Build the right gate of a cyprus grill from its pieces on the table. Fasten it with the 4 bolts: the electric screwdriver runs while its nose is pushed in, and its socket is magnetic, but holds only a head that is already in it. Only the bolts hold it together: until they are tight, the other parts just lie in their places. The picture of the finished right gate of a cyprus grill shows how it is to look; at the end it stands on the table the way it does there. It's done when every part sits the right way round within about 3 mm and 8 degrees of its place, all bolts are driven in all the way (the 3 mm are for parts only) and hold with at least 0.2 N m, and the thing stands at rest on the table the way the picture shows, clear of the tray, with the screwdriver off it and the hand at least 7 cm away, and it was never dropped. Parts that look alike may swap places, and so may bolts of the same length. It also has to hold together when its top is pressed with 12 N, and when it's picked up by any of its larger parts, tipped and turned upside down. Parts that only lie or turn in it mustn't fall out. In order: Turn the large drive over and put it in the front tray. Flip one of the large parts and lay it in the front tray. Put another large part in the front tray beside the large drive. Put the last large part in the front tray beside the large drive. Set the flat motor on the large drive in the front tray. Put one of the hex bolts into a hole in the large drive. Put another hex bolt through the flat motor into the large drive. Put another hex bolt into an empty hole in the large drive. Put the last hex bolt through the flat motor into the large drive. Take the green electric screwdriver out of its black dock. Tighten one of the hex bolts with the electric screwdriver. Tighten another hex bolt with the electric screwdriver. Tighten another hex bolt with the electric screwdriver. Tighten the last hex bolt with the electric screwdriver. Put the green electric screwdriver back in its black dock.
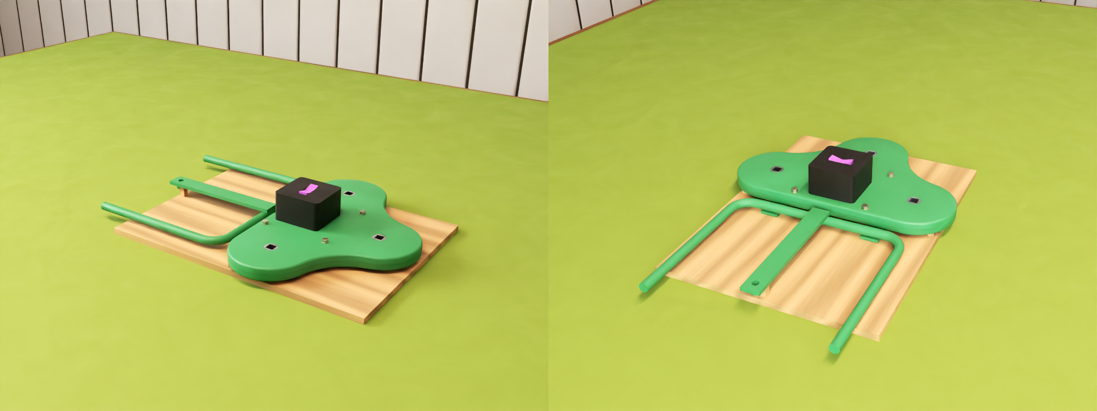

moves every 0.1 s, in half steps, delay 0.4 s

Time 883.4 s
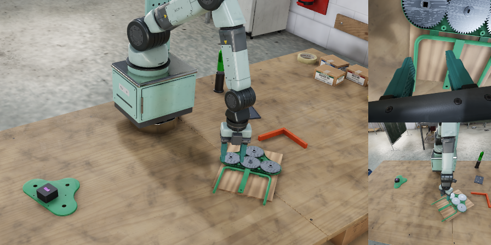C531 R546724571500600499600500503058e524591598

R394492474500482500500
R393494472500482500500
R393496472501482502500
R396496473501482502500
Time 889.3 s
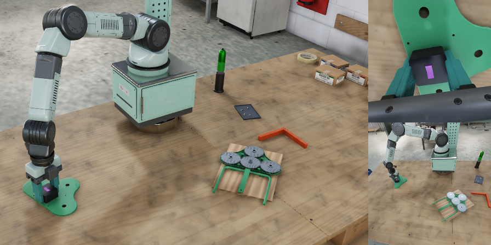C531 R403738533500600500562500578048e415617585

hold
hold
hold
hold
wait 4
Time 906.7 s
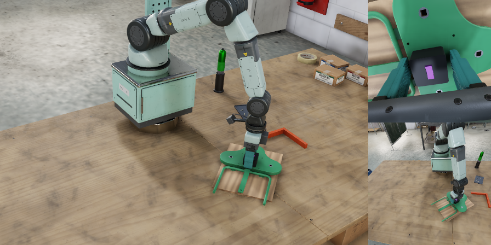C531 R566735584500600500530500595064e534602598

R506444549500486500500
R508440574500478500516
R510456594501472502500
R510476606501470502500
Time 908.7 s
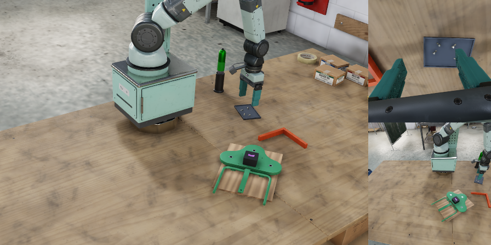C531 R574721671500600500452500588080e543587652

hold
hold
hold
hold
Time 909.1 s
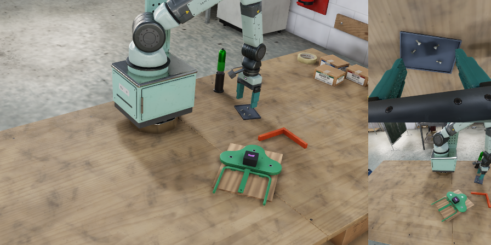C531 R574729680500600500444500583080e548594661

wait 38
R500498500498504504460
R501496497493512512460
R501492494490520518460
R501492494488524522462
R502492492488526525500
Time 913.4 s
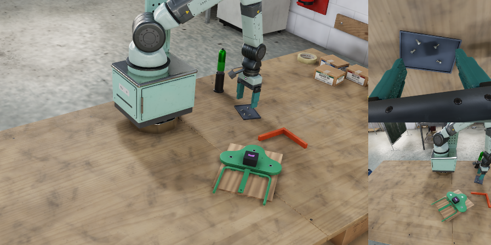C531 R574729680500600500444500583080e548595661

R503494493489526527500
R502498492489526527500
R503502493492526527500
R503504493493526529500
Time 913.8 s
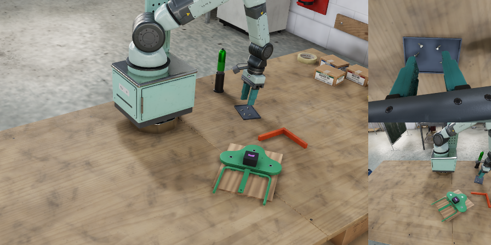C531 R574727679486599493457500590033e550597659

R503506493494526528500
R502506496494526528500
R501506494497526528500
R501506494498528530500
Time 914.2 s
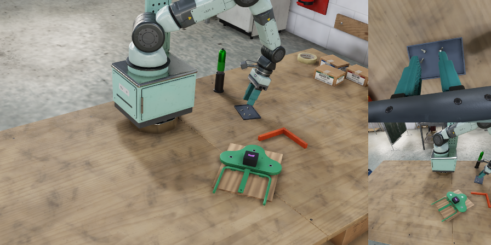C531 R575727678465593491475500597031e554604658

R503506493500528529500
R504506495502526528500
R504508495503526527500
R502508496504526528500
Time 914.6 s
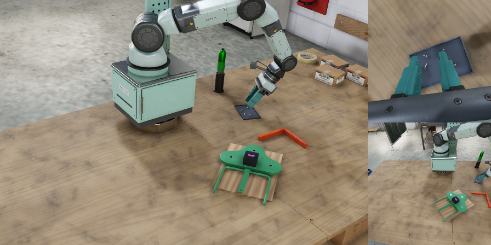C531 R575728676445584497495500600031e559615655

R504506495504526528500
R504506495506526527500
R504506492509526528500
R505506489510528527500
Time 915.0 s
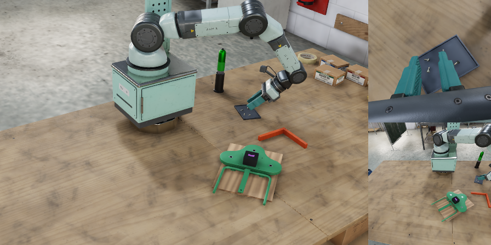C531 R576729675430571510515500599031e563628650

R504506492510528527500
R503508493511524524500
R504514495509518518500
R502516496505512511500
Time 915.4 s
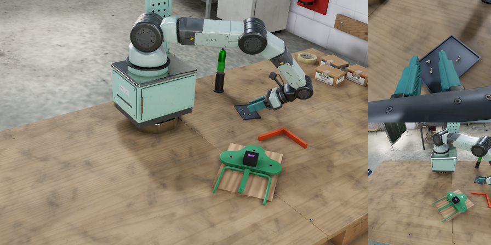C531 R577730674421554528533500594031e564642645

hold
R500502500501502502500
hold
hold
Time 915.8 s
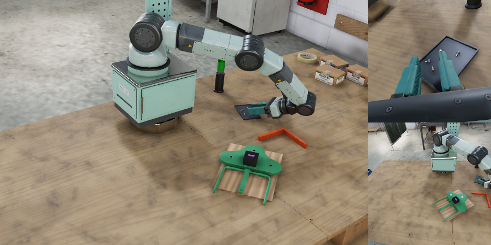C531 R578732673419539544548500588031e563656639

hold
hold
hold
hold
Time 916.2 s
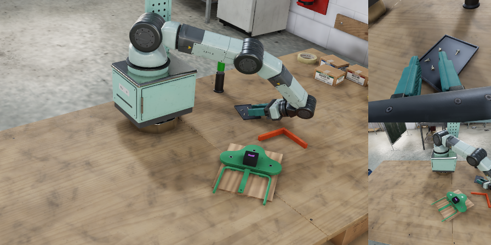C531 R578733672419538546549500587031e563659639

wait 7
R500502500500498500482
R497504502500494500500
R492506506500490500500
R491508508500492500500
R494510506500496500500
R498510504500498500500
R500508500
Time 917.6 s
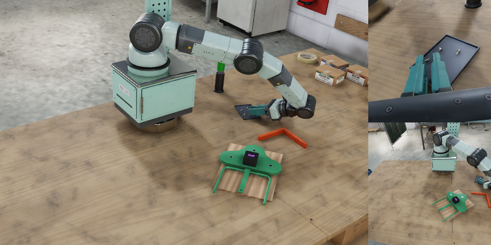C531 R577734673418538543547500588013e563659640

R500506500
hold
hold
R500500500500500500488
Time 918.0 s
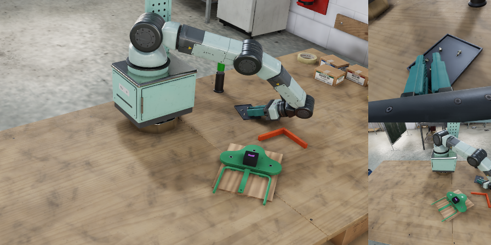C531 R576736674417538541544500590013e563661642

hold
hold
hold
hold
